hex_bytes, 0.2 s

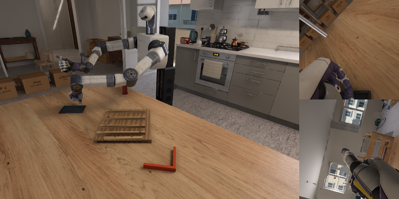R -575 280 1156, 6 -44 -90, -99 12 -12, 0, tips 67 94 80, 21 40 81, 5 40 80, -11 38 78, -29 45 75. L -466 548 1058, 0 100 -1, 54 -1 -84, 0, tips 18 -41 105, 19 -53 107, 7 -45 62, -10 -43 56, -22 -42 51. Base. Camera 564, 1 43 90, 100 -1 0

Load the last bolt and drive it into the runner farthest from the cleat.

800800800800800800FFF8008008008008008008008008008008008008008008009047858017FF805AA7FFF800800800800800800800800800800800800800800800800800800
